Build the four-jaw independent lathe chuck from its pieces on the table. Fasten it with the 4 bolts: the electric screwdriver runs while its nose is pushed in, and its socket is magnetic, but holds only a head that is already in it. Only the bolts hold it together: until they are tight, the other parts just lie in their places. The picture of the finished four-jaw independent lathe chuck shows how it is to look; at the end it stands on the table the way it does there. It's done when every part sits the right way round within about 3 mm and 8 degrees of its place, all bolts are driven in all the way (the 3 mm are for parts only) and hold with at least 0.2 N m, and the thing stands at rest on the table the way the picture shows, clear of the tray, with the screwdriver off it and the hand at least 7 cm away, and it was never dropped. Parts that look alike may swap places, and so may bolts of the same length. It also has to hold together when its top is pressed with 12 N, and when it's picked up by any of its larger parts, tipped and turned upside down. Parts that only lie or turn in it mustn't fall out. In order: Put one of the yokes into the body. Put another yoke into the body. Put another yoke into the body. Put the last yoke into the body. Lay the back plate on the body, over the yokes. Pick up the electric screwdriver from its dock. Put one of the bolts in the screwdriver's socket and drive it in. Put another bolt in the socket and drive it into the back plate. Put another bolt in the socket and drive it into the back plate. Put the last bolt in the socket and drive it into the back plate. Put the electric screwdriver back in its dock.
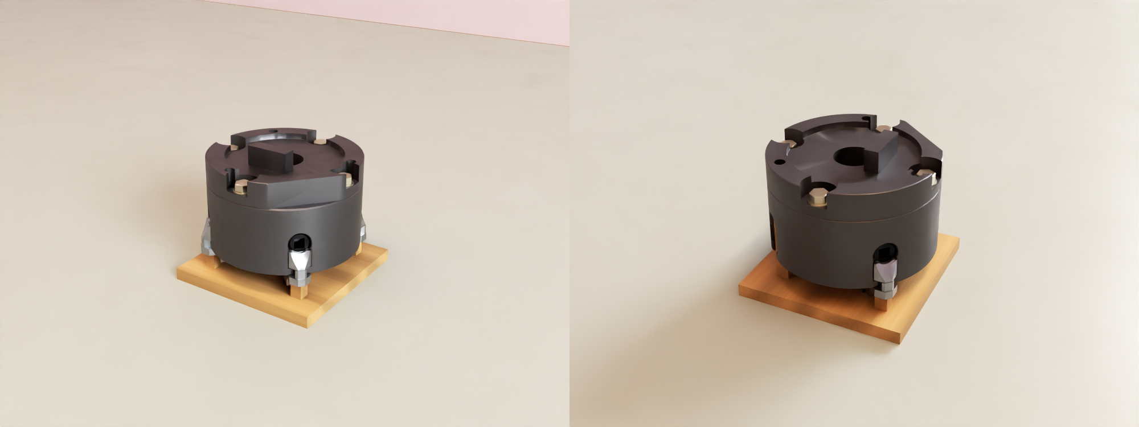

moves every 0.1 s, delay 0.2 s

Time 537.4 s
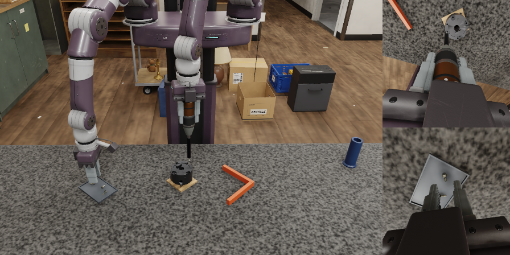C532 R414680456500600500501500600026e423558481 L494629466500600501401501485038e510510495

hold
hold
hold
hold
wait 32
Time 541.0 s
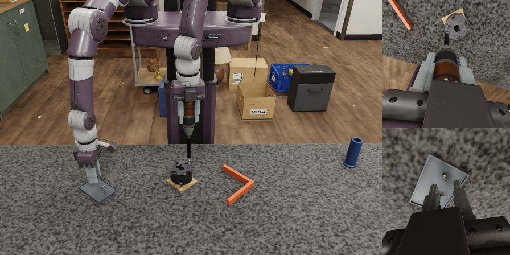C532 R414680456500600500501500600026e423558481 L494629466500600501401501485038e510510495

hold
hold
hold
hold
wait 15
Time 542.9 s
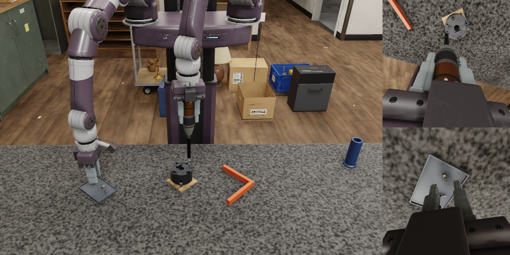C532 R414680456500600500501500600026e423558481 L494629466500600501401501485038e510510495

hold
hold
hold
hold
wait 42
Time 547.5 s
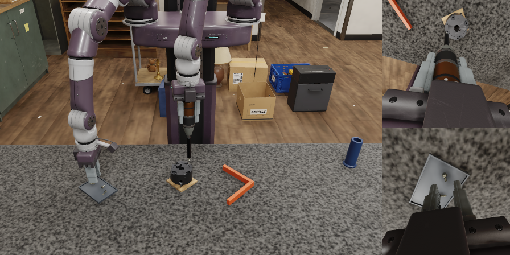C532 R414680456500600500501500600026e423558481 L494629466500600501401501485038e510510495

hold
hold
hold
hold
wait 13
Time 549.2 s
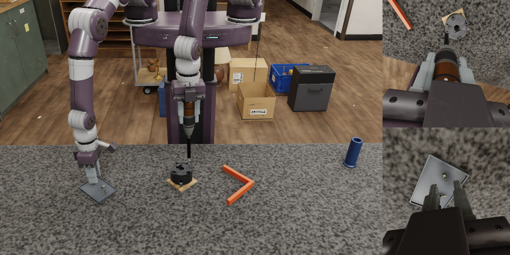C532 R414680456500600500501500600026e423558481 L494629466500600501401501485038e510510495

hold
hold
hold
hold
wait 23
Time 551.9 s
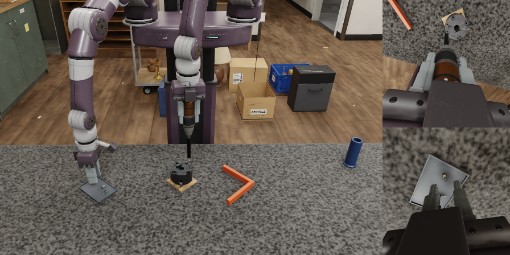C532 R414680456500600500501500600026e423558481 L494629466500600501401501485038e510510495

hold
hold
hold
hold
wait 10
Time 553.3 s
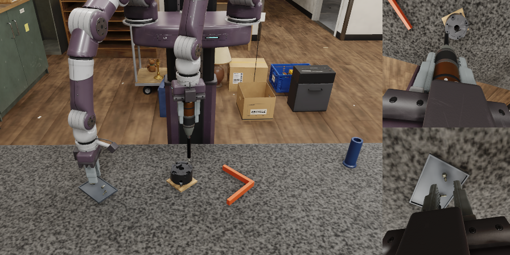C532 R414680456500600500501500600026e423558481 L494629466500600501401501485038e510510495

hold
hold
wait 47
R501499501500500500484 L500500501
R500501501 L499503501
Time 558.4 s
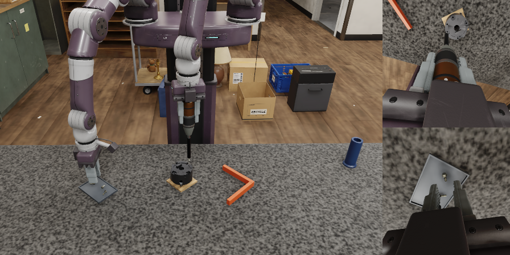C532 R414680456500600500501500600026e423558481 L494629466500600501401501485038e510510495

R500503501 L499506502
R501505501500499500500 L500507502
R501506501 L501505501
R501507501 L501503501
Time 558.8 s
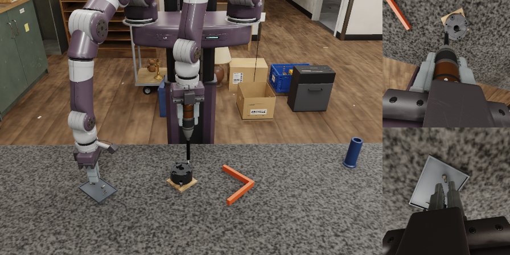C532 R414682456501600501501499600010e423560481 L493632466501600501401501485038e509513494

R501507502 L501501501
R501506501 L500500500
R501504501 L501500500
R501502501
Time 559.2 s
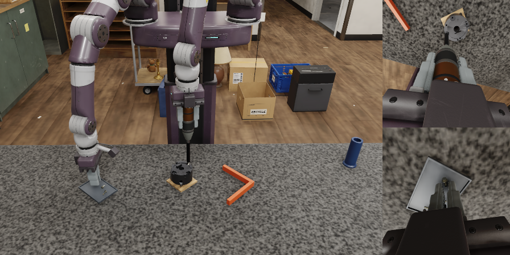C532 R414685456501600501500499600010e423564482 L493634466500600501401501485038e509514494

L502498502
L501498503
R501499501
L500499501
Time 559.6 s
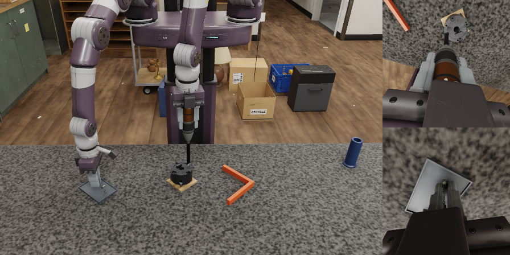C532 R414686456500600501500499600010e423564482 L493634466500600501401500485038e509515494

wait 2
L501499501
L501500501
R500499501499500500491
hold
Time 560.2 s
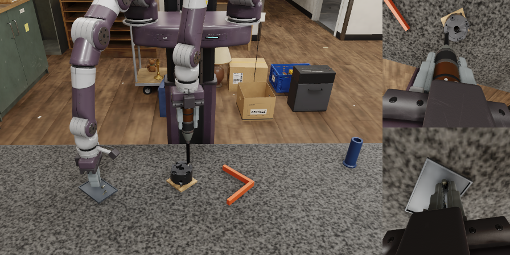C532 R414686456500600501500499600010e423565482 L493634466501600501401501485038e508515494

hold
hold
hold
hold
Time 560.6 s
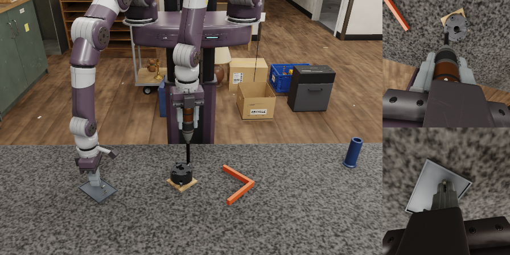C532 R414686456501600500501500600003e423565482 L493635466501600501401501485038e508515494

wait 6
L501499501
L502498501
hold
L501498500
hold
hold
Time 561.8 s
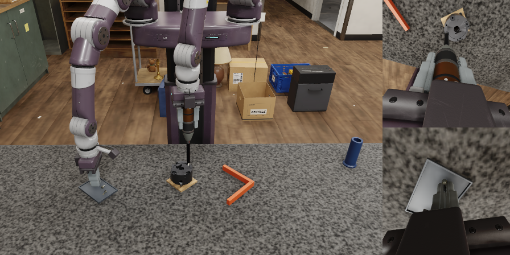C532 R414686456501600500500500600003e423565482 L493634466500600501401500485038e509515494

L501498500
hold
L501499501
hold
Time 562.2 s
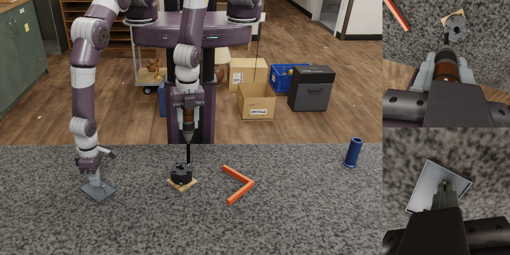C532 R414686456501600500500500600003e423565482 L493635466500600501401501485038e509515493

L501499502
hold
hold
L500498501
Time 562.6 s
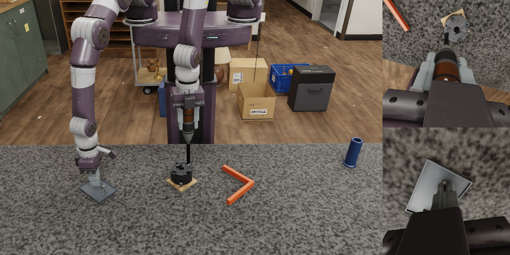C532 R414686456501600500500500600003e423565482 L493635466500600501401501485038e509515493

hold
hold
hold
hold
hold
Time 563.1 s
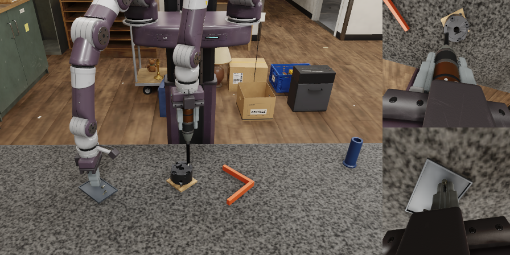C532 R414686456501600500500500600003e423565482 L493635466501600501401501485038e508515493

hold
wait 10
R501497501 L501499501
R501495501 L501501501
R500493501500499501500 L501503502
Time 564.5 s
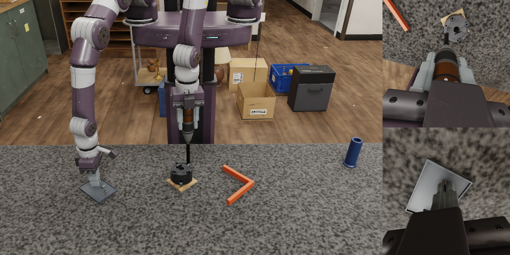C532 R414686456501600500500500600003e423564482 L493635466501600501401501485038e508515493

R499490502501498501500 L501504502
R497487502500494503500 L501503501
R493485501498488505500 L501504501
R493485500496480506500 L501505501
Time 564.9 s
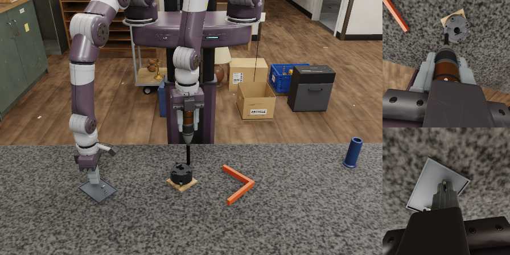C532 R413682457498600500496500600003e423560481 L493637466501600501401501485038e508517493

R498485497494472505500 L501505502
R505487493491465504500 L501505502
R512489491488459503500 L501506502
R518491491485456502500e500495512 L502507501
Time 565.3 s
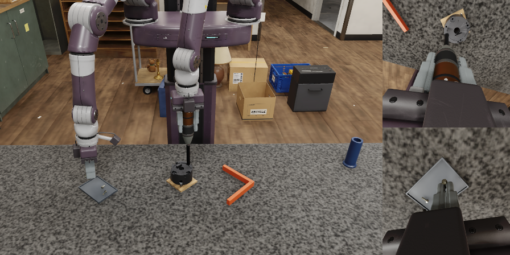C532 R412676455493599488456508589003e423553482 L493638466501600501401501484038e508518493

R522492490483455502500
R527492491482455502500 L501508502
R533492494481457500500
R539491498481459498500
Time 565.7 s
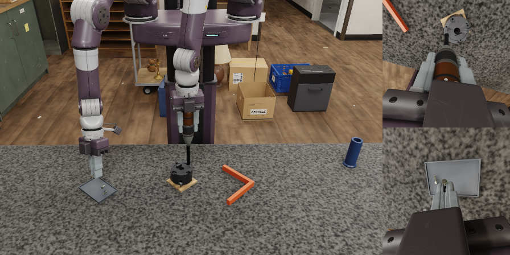C532 R421673451506593464410521538003e424552487 L493638466501600501401501484037e508518492

R544491503480461496500 L502507502
R546490508479463494500
R547490514479464492500
R547490520478466491500
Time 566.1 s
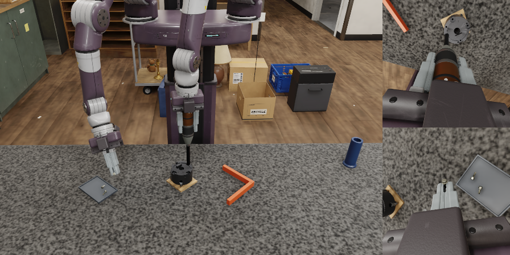C532 R439669451537579450407526474003e422556490 L493638466501600501401501485037e508518492

R546490525478469490500
R543490529478471489500
R540490532478472487500
R535491533480475487500
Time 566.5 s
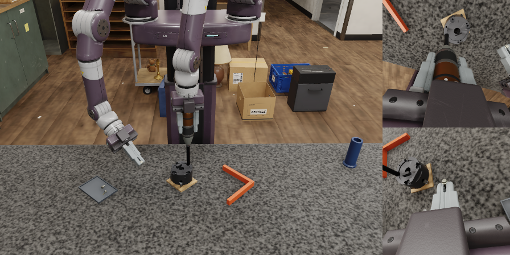C532 R459665462570555455436521426003e421565494 L493638466501600501401501485037e508518492

R529492533482479488500
R522493530485483489500
R516494525488487491500
R511496518492491494500
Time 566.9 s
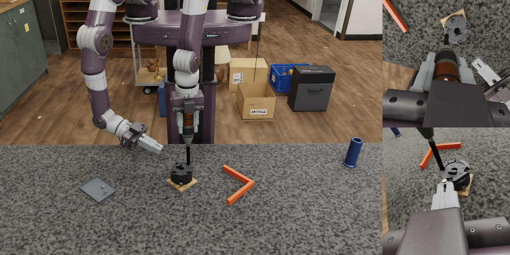C532 R472662476590530470466506406003e421576498 L493639466501600501401501485037e508518492

R506498511495495496500
R503499505
R502499502499499499500
hold
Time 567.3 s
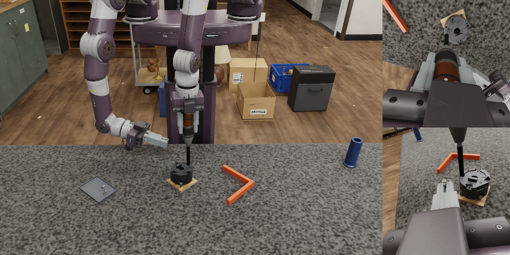C532 R475661481595521476475500403003e421580499 L493639466501600501401501485037e508518492

hold
hold
hold
hold
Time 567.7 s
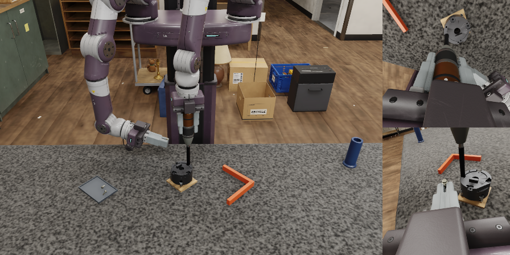C532 R475661481595521476476500403003e422580499 L493639466501600501401501484037e508518492

hold
hold
hold
hold
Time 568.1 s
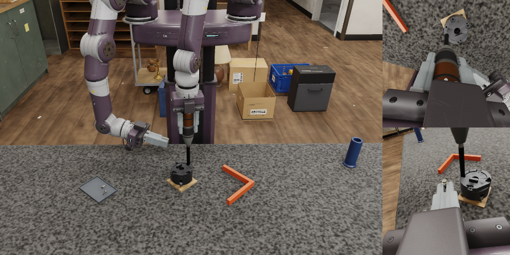C532 R475661481595521476476500403003e422580499 L493639466501600501401501485037e508518492

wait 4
L501502502
L501500502
L501496501
L501490501
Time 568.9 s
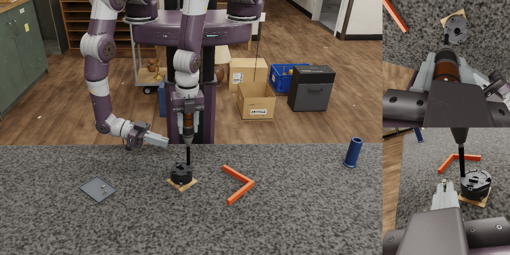C532 R475661481595521476476500403003e422580499 L493639466501600501401501484037e508518492

L501483501
L501474501
L501471503
L500469503
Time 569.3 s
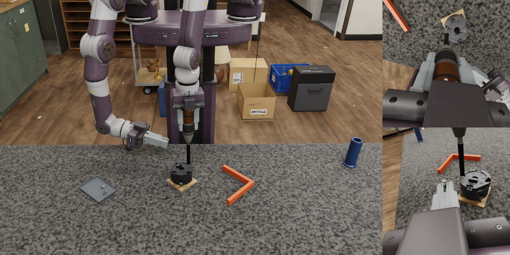C532 R475661481595521476476500403003e422580499 L493633466500600500401500485037e509512494

L497470504
L492474507
R500500501500500501500 L488479510
R500499501 L485483514
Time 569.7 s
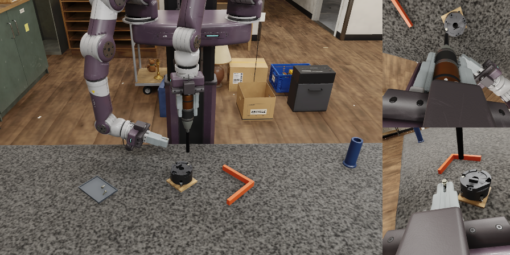C532 R475661481595521476476500403003e421580499 L492621467500600500401500485037e510503499

R501499501 L482487517
L479492519
L478495519
L481496517
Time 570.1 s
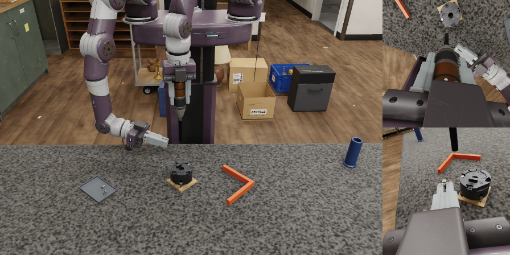C532 R475661481595522476476500403003e422580499 L484615473501600500401501484037e506499505

L486496513
L491497510
L494498507
L497498504
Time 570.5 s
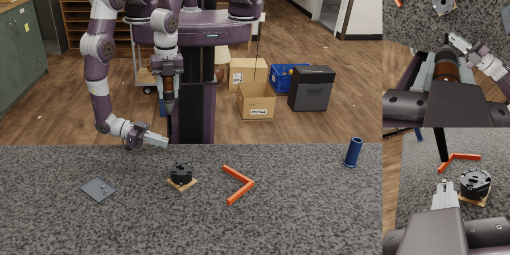C532 R475661481595522476476500403003e422580499 L476614480501600500401501485037e502498509

hold
hold
hold
hold
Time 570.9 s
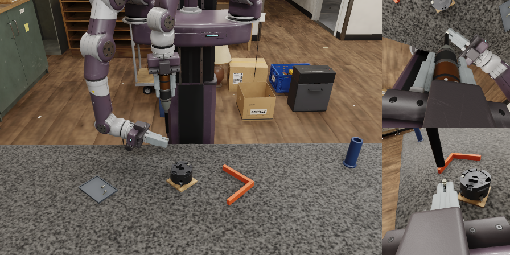C532 R475661481595522476476500403003e422580499 L475614481501600501401501485037e501498509

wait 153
L501499501
L500503502
L500508502
L500509502
L500508501
L501506501
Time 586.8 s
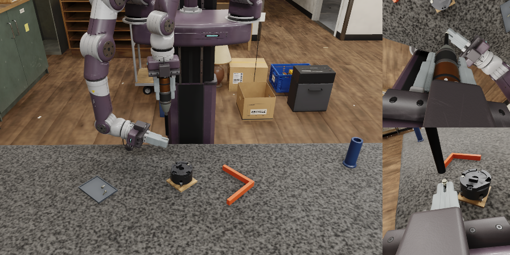C532 R475661481595522476476500403003e422580499 L475617481501600501401501485037e500501508

R501498501 L501504501
L501502501
L501501501500502500500
L502501501500513501500
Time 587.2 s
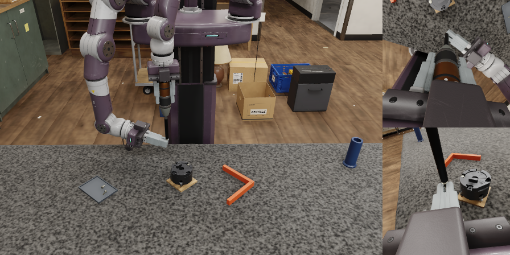C532 R475661481595522476476500403003e422580499 L474620481501600501401501485037e499503507

L502501502500526501500
R501498501500500499500 L502501502500533500500
L501501503500534499500
L500501502500534500500
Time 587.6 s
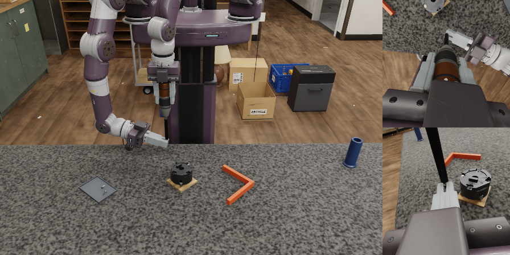C532 R475661481595522476476500403003e422580499 L475620481500600501402500518037e499503507

L500501501500534500500
L501500500500534500500
L502500500500535501500
L502501501500535501500
